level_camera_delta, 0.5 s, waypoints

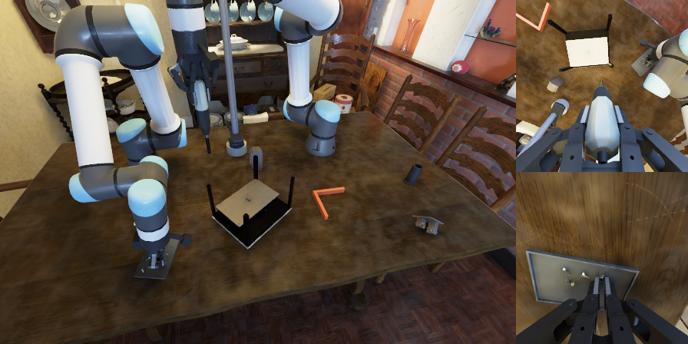R -297 656 356, -16 99 -2, 14 1 -99, 6. L -155 245 598, -1 100 -1, -75 -1 -67, 32. Camera 1446, 0 66 76, 100 0 0

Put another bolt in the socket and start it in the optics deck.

R498503499502500485502 L500499500500500500490
